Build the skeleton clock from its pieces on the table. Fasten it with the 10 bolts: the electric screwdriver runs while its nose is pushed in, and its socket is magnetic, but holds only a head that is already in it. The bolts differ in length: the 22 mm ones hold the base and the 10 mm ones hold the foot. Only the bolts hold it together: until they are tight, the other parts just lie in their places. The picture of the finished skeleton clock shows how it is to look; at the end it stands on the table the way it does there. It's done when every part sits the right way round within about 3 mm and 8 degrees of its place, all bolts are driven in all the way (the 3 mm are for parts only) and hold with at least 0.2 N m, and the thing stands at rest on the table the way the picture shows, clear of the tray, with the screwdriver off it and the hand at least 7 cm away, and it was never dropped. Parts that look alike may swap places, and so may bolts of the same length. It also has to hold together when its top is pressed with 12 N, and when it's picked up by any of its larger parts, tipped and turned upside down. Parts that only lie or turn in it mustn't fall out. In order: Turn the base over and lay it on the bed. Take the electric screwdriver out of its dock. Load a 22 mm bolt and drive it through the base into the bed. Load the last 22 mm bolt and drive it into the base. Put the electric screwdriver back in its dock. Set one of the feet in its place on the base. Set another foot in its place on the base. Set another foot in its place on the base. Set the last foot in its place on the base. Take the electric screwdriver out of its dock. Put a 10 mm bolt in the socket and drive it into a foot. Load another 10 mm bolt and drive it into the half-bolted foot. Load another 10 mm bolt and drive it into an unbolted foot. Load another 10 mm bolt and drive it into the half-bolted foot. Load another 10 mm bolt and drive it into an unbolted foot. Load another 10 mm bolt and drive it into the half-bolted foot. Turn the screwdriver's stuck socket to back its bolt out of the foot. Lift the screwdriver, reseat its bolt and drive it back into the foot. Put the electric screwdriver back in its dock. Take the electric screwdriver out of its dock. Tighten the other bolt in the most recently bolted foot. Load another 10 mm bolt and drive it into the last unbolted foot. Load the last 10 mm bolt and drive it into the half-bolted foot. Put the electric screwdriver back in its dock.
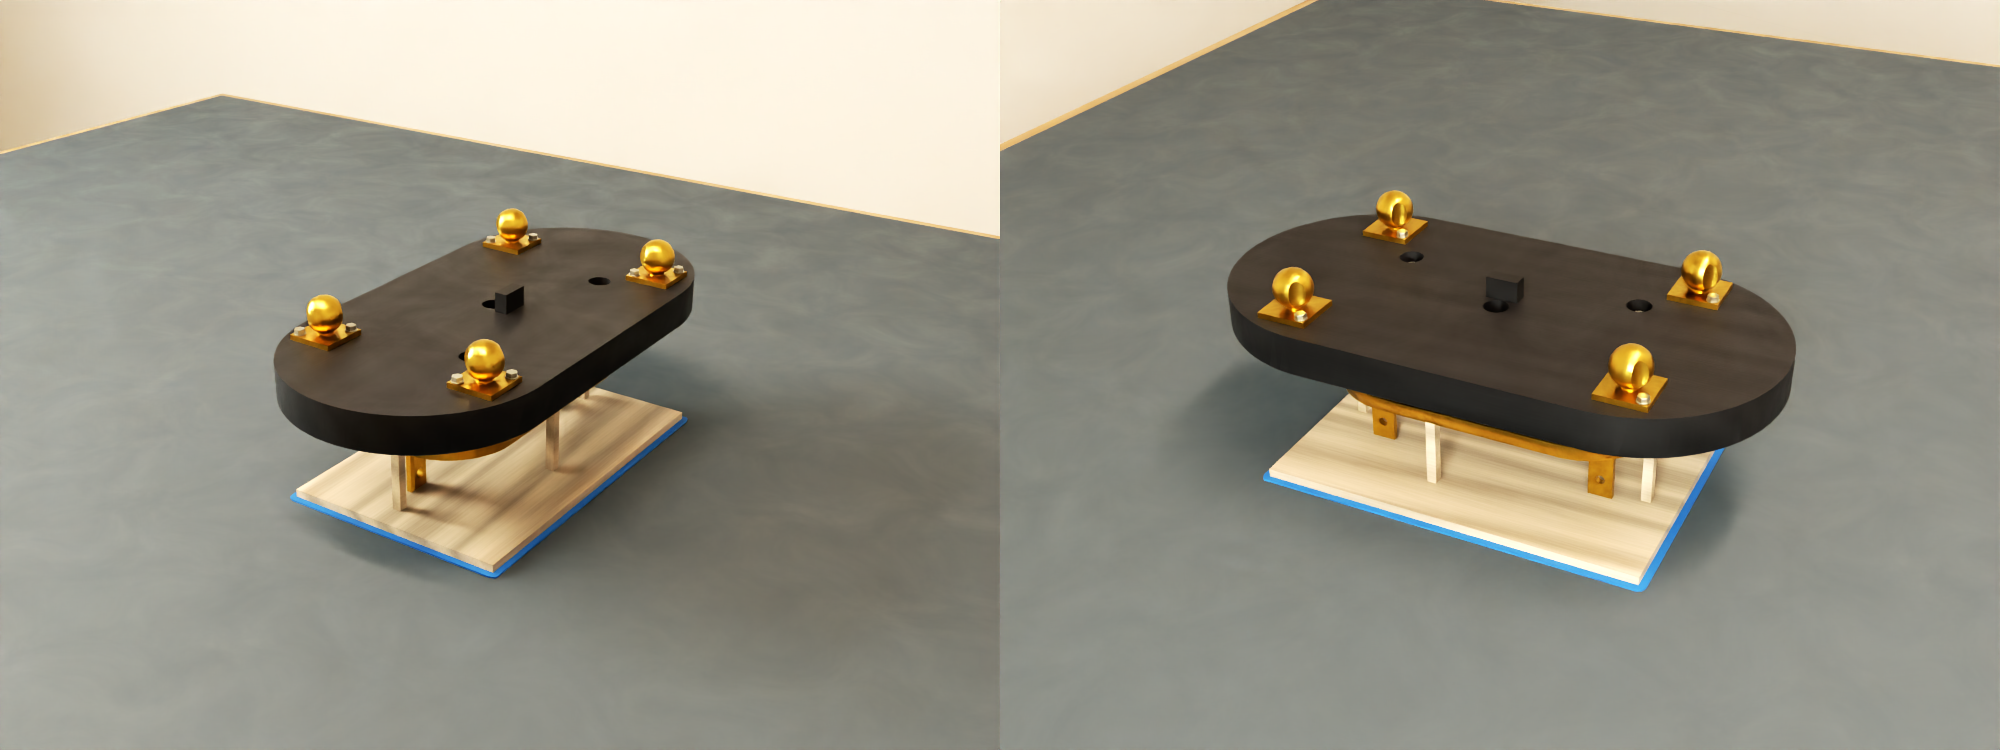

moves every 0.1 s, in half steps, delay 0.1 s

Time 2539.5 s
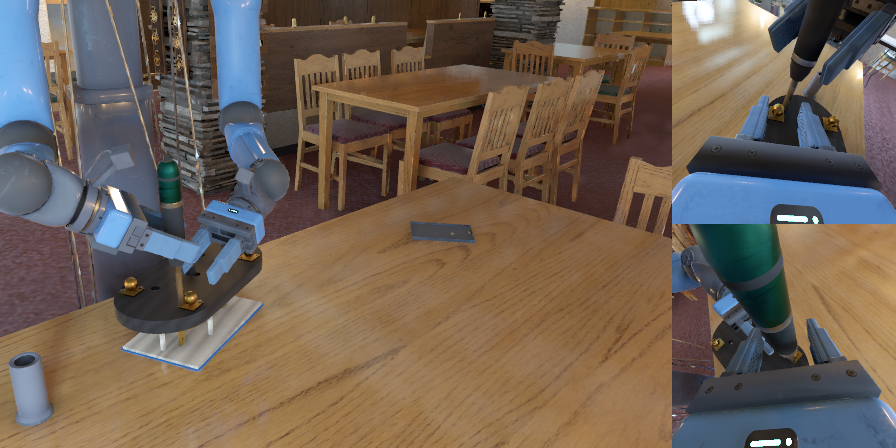C523 R450589453576550543545508411061e374569501 L450603458460536416408489539040e452574584

R494500499501500494500 L482500476497504492496
R496500501501500494500 L484502476497504494500
L488504477499502496497
L489508479
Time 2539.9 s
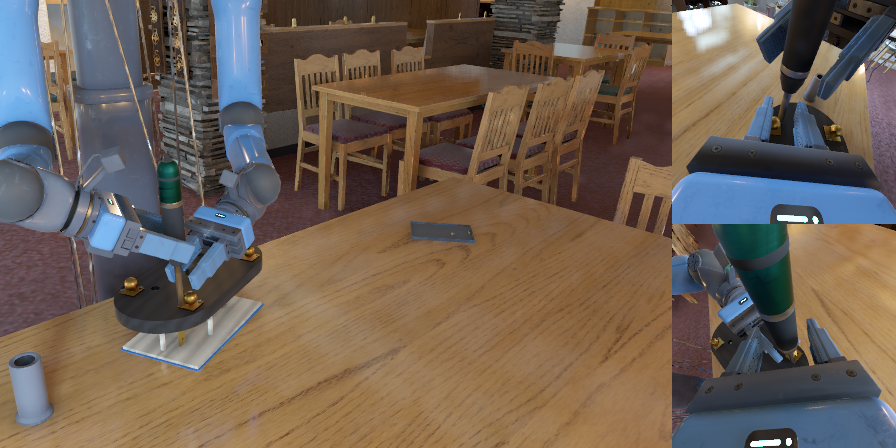C523 R449589453578546543545506411061e373570502 L446603453459535416409495542032e453574579

L489506481500500500497
L491506483
L491504483
L492506485
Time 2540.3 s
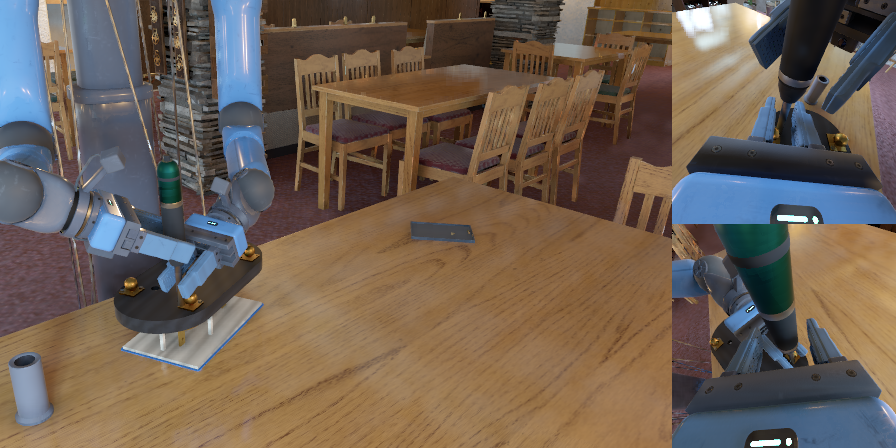C523 R449589453578546543545506411061e373570502 L444605448459536416409496542026e454573575

L492506487
L495504491
L497502496500500500503
hold
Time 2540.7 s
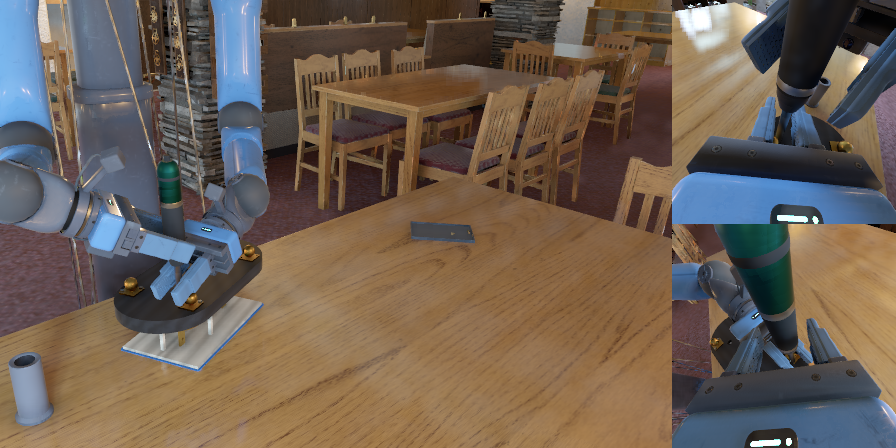C523 R449589453578546543545506411061e373570502 L443606445459536416409496542026e454572572

hold
hold
L500500500500500500495
hold
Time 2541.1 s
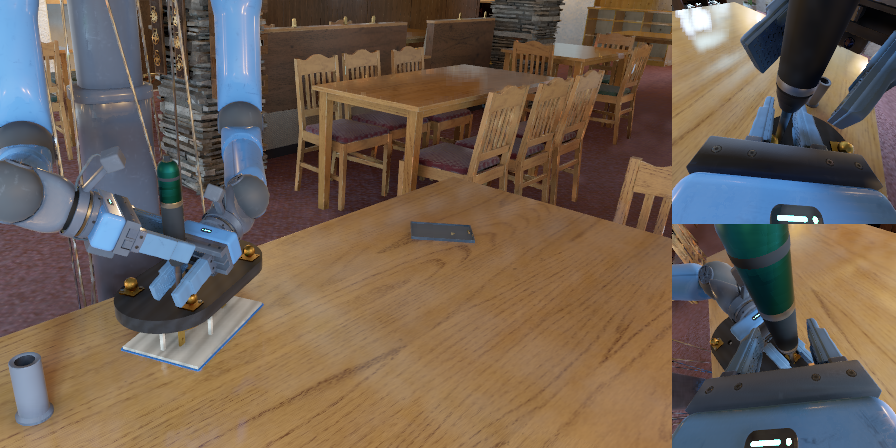C523 R449589453578546543545506411061e373570502 L442606445459536416409496542029e454572572

hold
hold
hold
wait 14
L498498502500510502500
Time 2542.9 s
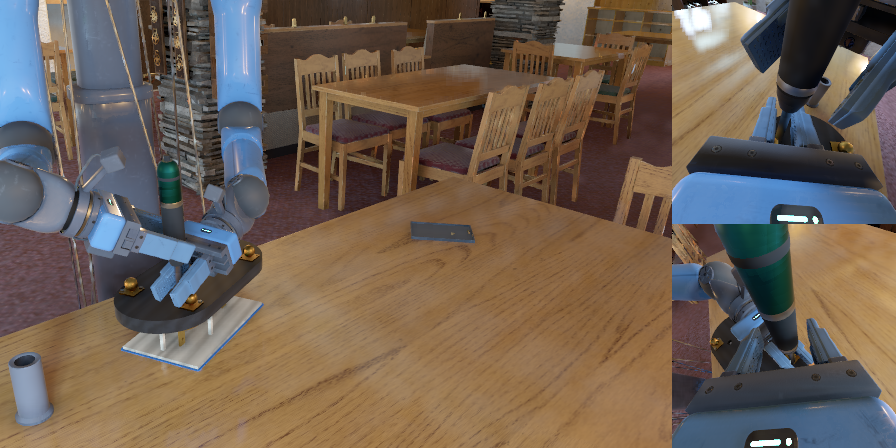C523 R449589453578546543545506411061e373570502 L443607445459536416409496542024e454572572

L495498505500524502500
L495500505500530502500
L494502503500532502500
L492500503500532502500
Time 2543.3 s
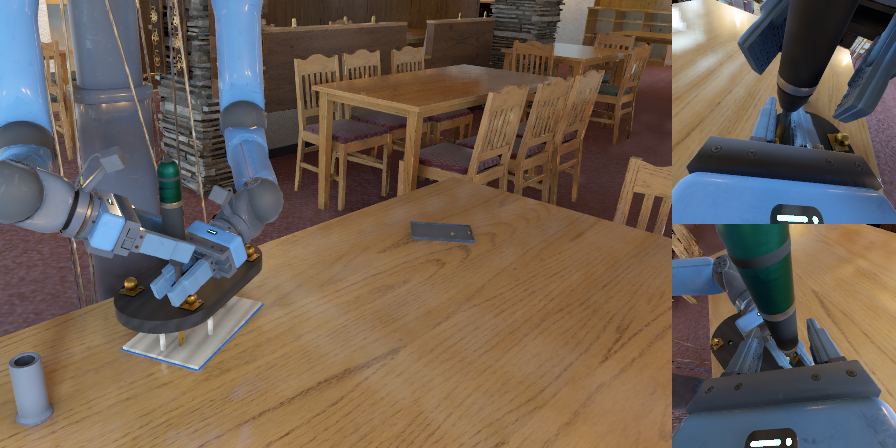C523 R449589453578546543545506411061e373570502 L441607446445535424418495557024e456571568

L493500505500532502500
L493500507500532502500
L495498507500532502500
L495498507500532502500
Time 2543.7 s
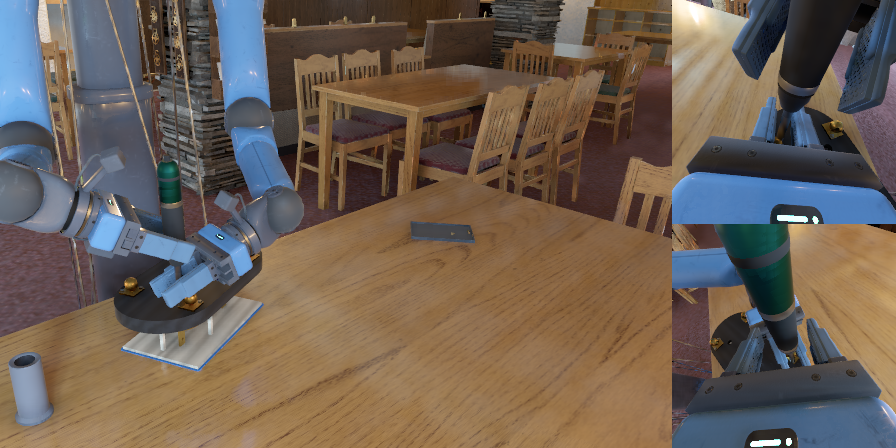C523 R449589453578546543545506411061e373570502 L440607447428534440434494575024e460568558

L495498507500532502500
L495500509500532502500
L495500509500532502500
L497500507500522502500
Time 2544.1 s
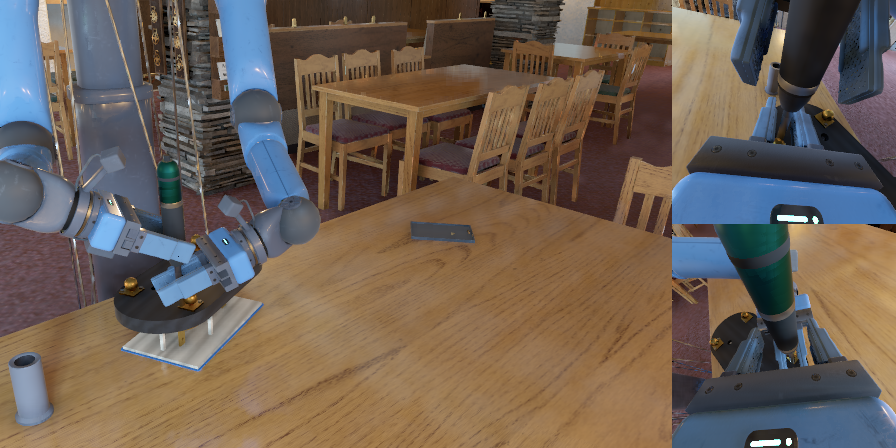C523 R449589453578546543545506411061e373570502 L439607449415532459454493589024e465562546

L500498502
hold
hold
hold
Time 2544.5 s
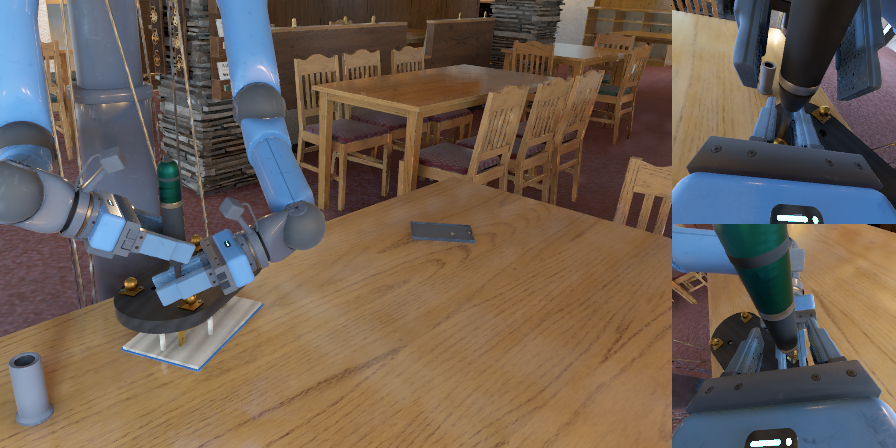C523 R449589453578546543545506411061e373570502 L439606449412532464460493592024e467558540

hold
hold
hold
hold
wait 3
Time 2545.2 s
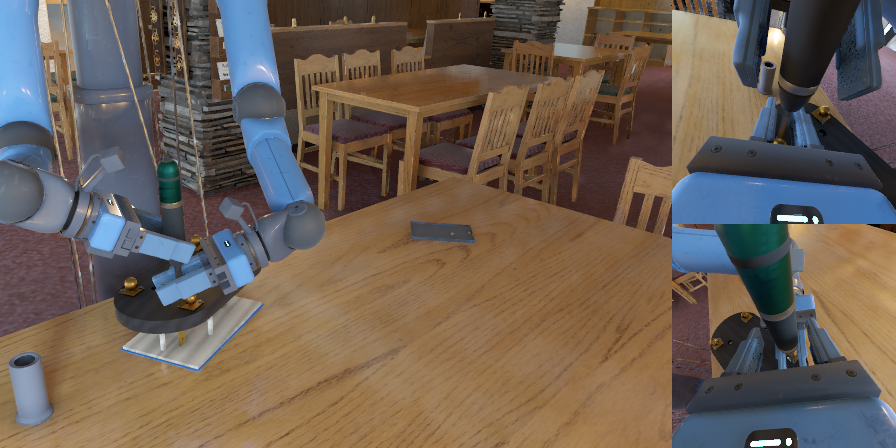C523 R449589453578546543545506411061e373570502 L439606449412532464460493592024e467558540

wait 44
L500500500500500500503
hold
L500500500500500498500
L498500502500500498476
L498500502
hold
hold
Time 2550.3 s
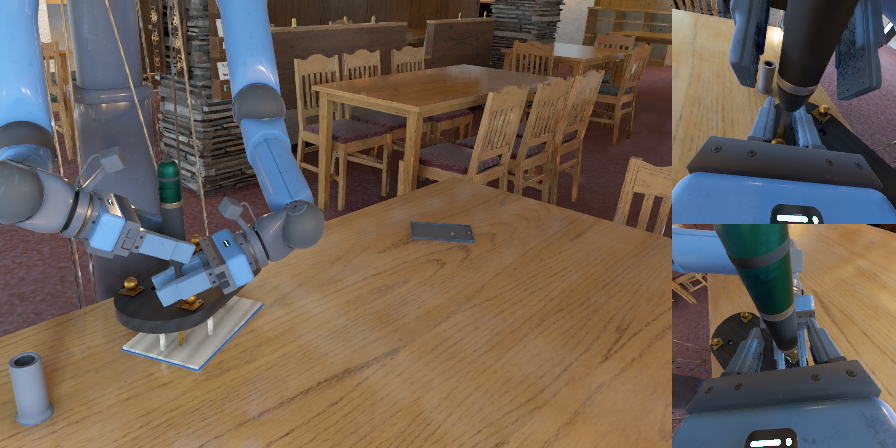C523 R449589453578546543545506411061e373570502 L439607449412532464460493592027e467558541

hold
hold
L500500500500500500500
hold
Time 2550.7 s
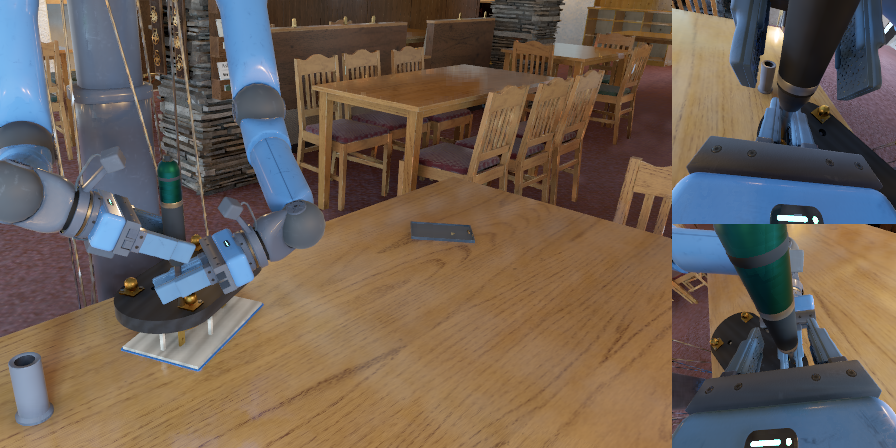C523 R449589453578546543545506411061e373570502 L439606449412532464460493591014e467558541

hold
L500498498500494500500
L501498496500486500500
L501498494500480500500
